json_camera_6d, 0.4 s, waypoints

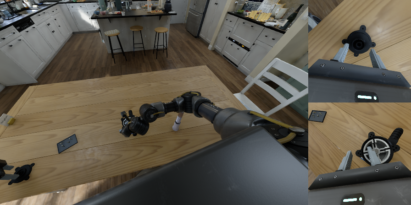R -194 159 660, -59 22 78, 46 -70 55, 46. L -769 379 556, 0 62 78, -84 -42 34, 64. Base. Camera 1487, 0 -62 -78
{"right": {"position": [-0.194, 0.159, 0.660], "rotation": [-0.661, -0.684, -0.309, 0.464, -0.696, 0.548], "gripper": 0.046}, "left": {"position": [-0.769, 0.379, 0.556], "rotation": [-0.544, 0.658, -0.521, -0.839, -0.424, 0.341], "gripper": 0.064}, "base": [0.000, 0.000, 0.000]}

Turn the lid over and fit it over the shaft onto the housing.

{"right": {"position": [-0.165, 0.139, 0.638], "rotation": [-0.661, -0.685, -0.308, 0.465, -0.695, 0.549], "gripper": 0.046}, "left": {"position": [-0.769, 0.379, 0.556], "rotation": [-0.544, 0.658, -0.520, -0.839, -0.424, 0.341], "gripper": 0.064}, "base": [0.000, 0.000, 0.000]}
